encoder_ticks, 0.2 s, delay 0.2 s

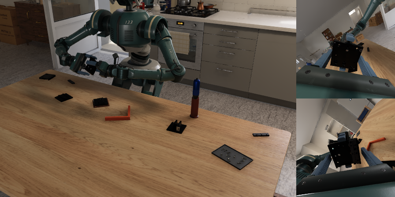R joints 45 48 -62 108 -31 37 -43, 409 -9 984, 0 100 0, 71 0 -71, 93. L joints 38 44 -53 108 -42 41 -124, 410 6 985, 0 -100 0, -71 0 -71, 80. Torso joints 362. Base. Camera 1557 1081 1551, -76 -47 -45, -52 85 0
2557,2589,1344,3279,1693,2470,1559,93,2484,2547,1448,3277,1565,2512,636,80,362,0,0,2048

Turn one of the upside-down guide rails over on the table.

2527,2641,1384,3278,1726,2525,1534,93,2481,2575,1452,3284,1569,2526,644,70,362,0,0,2048
